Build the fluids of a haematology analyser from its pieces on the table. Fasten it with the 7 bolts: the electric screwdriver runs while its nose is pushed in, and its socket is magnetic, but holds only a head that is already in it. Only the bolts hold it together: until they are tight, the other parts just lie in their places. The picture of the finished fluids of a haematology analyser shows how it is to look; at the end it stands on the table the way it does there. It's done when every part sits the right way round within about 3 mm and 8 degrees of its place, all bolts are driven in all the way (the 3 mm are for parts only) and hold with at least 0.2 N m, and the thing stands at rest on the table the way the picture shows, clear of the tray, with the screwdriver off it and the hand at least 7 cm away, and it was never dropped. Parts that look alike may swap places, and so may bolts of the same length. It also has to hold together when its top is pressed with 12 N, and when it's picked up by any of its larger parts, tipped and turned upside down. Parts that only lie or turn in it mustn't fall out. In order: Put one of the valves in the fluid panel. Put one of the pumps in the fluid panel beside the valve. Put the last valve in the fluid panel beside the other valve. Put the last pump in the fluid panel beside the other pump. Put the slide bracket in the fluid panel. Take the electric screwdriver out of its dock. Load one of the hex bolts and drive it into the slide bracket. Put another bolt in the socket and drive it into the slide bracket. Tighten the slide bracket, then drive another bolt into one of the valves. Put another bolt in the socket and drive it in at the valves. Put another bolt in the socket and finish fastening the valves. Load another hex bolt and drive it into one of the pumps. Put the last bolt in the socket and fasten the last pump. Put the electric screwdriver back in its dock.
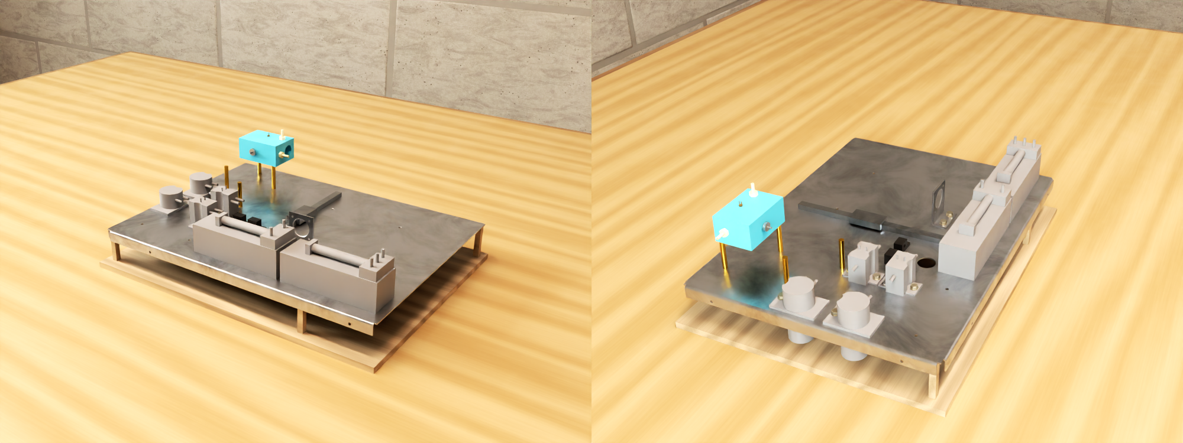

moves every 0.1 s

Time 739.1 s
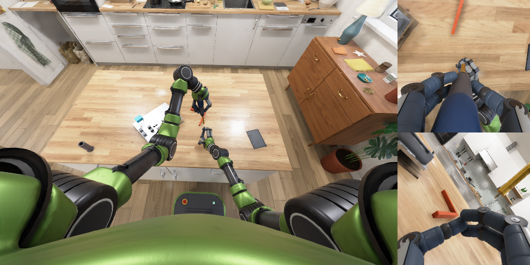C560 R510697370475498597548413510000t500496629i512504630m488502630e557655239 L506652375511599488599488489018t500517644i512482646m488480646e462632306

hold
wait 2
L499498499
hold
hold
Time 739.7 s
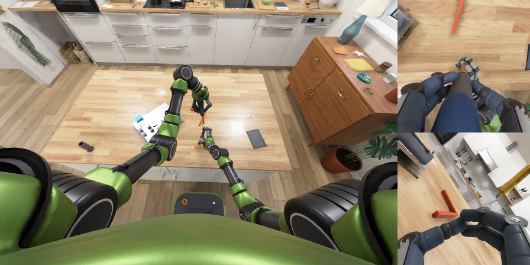C560 R510697370475498597548413510000t500496629i512504630m488502630e557655239 L506652375511599488599488489018t500517644i512482646m488480646e462632306

hold
hold
hold
hold
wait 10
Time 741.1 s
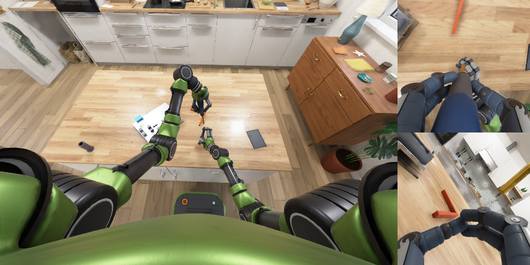C560 R510697370475498597548413510000t500496629i512504630m488502630e557655239 L506652375511599488599488489018t500517644i512482646m488480646e462632306

hold
hold
hold
hold
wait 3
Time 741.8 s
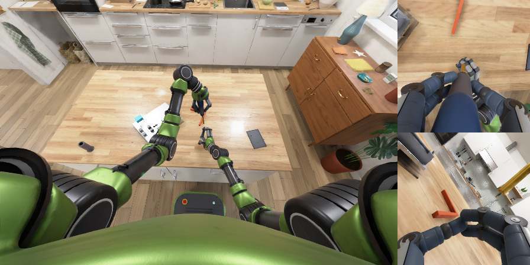C560 R510697370475498597548413510000t500496629i512504630m488502630e557655239 L506652375511599488599488489018t500517644i512482646m488480646e462632306

hold
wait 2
R501499499500501500500i500498499m500501500 L499498499
R506500498498503502500t500498500i500501500m500503500 L492499498500498500500
R514501496495506503500t500494500i500505500m500507500 L484500498501495501500
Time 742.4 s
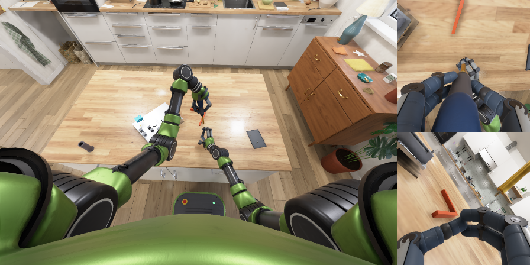C560 R511697370476498597548413510000t500496629i512504630m488503630e557655239 L506652375511599488599488490018t500517644i512482646m488480646e462632306

R523502494491509505500t500491501i500507500m500509501 L476501497501493501500
R531502493489511507500i500507500 L471502496501491502500
R541501492485515510500 L463502496501489502500
R550501490483518512500 L457501496501488503500
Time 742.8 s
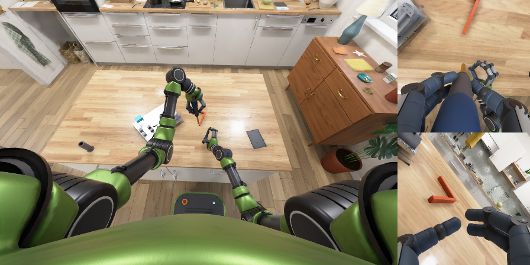C560 R521698368488509599556419514006t500487630i512511630m488511631e558655234 L496653374510599490599490499018t500517644i512482646m488480646e457635302

R557500490480521513500 L452501496501486503500
R560500489479522513500 L450501496501486503500
R562499490479522514500 L448501496501485504500
R563499490479522514500 L448501496501485504500
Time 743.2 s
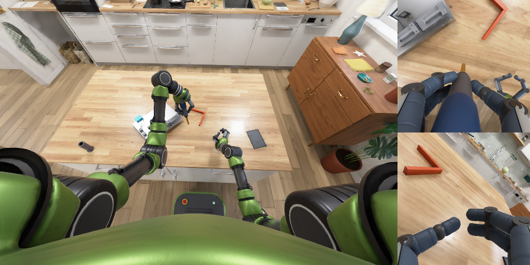C560 R542699364509533594572433517008t500487630i512512630m488512631e558654230 L479654373508599493598493516018t500517644i512482646m488480646e451640298

R563499490479522514500 L448500496501485504500
R563498491478523513500 L449500496501485504500
R563498491478523514500 L449499496501485504500
R564499492478523514500 L448500496501485503500
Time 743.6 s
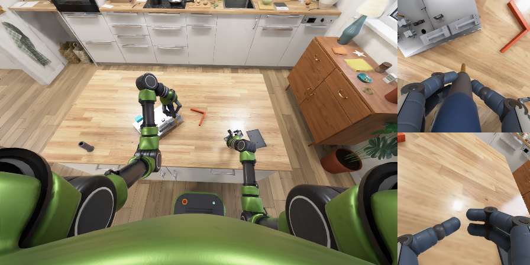C560 R564699361524558578586450511008t500487630i512512630m488512631e556655234 L461655373505600495594497534018t500517644i512482646m488480646e444642294

R564501492478523514500 L448500495501485503500
R564503491478523514500 L448501495501485504500m500528487
R564505491477523514500 L449503495501485504500
R563506491477522514500 L450505495501485504500
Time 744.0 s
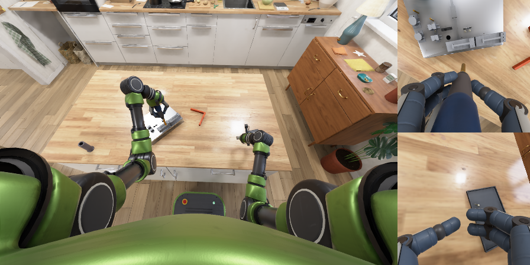C560 R586701357529580553594467497008t500487630i512512630m488512631e558655246 L443656371502600497587499550018t500517644i512482646m488480646e439644290

R557509493479521513500 L453506495501485504500
R549513494481519511500 L456507496501486504500
R537517495484516509500 L462509496501487503500
R526519496488512507500 L467511496501489503500
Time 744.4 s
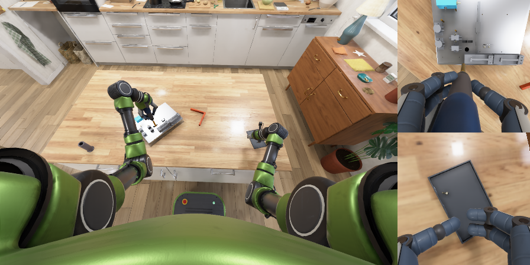C560 R603706355525593526596479482008t500487630i512512630m488512631e566653260 L427659370499600498577502564018t500517644i512482646m488480646e435645287

R515518497493508504500 L475513497501491502500
R507516498496504502500 L482513498501493502500
R502513499 L489514498501495501500
R501512499 L495514498501497501500
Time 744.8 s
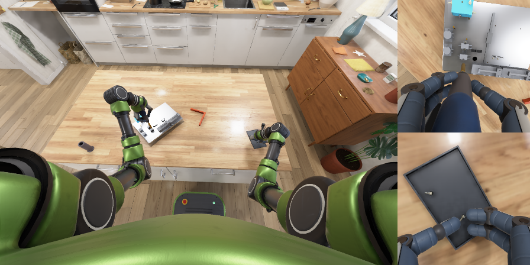C560 R607712354523596517595481476008t500487630i512512630m488512631e569651264 L420664370497600499570503571018t500517644i512482646m488480646e433646284

R500512499 L498514499
R500512499 L499513499
R500508499 L499509499
hold
